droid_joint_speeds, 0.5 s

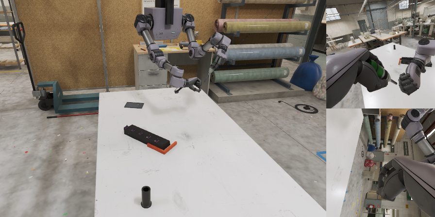R joints 46 -1 41 74 -86 -150, 645 -24 220, 55 67 -51, -65 72 24, 0, tips 16 41 108, 21 51 109, 5 44 70, -11 40 62, -27 38 56. L joints 41 -10 88 30 -88 -5, 648 53 386, -3 -48 -88, -88 43 -20, 29, tips 15 -24 124, 22 -68 125, 5 -68 126, -12 -43 56, -28 -40 51. Torso joints 563. Base. Camera 1844 -993 831, -78 43 -45, 47 88 2

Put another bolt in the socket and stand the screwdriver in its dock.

[0.00, 0.00, 0.00, 0.00, 0.00, 0.00, 0.99, 0.000, 0.000, 0.000, 0.000, 0.000, 0.000, 0.000, 0.000, 0.000, 0.000, 0.000, 0.000, 0.000, 0.000, 0.000, 0.00, 0.00, 0.00, 0.00, 0.00, 0.00, 0.86, -0.002, 0.012, 0.006, 0.000, -0.004, 0.002, 0.000, -0.006, 0.004, 0.000, 0.000, 0.000, 0.000, 0.000, 0.000, 0.000, 0.000, 0.000, 0.000]
